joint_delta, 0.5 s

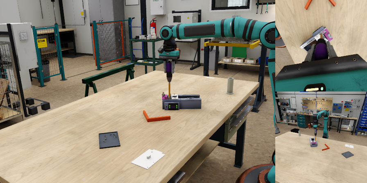R joints 10 7 88 0 86 81, 722 -111 998, 0 2 -100, 100 -1 0, 35. Base. Camera 182 1325 1361, 45 -84 -30, -89 -45 -5

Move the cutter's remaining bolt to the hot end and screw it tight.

R500501503500497499465 B500500500
